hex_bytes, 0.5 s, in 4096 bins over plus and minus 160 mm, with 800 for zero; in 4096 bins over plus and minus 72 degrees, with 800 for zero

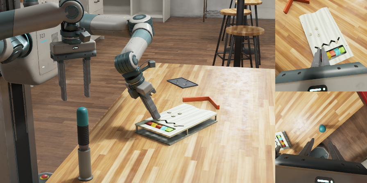R -195 457 1334, 0 100 0, -91 0 -41, 62. L 64 660 1661, 43 88 20, 52 -6 -85, 6. Base. Camera 720, 0 32 95, 100 1 0

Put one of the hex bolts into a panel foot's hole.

800800800800800800846801804808800800800FFF800800800
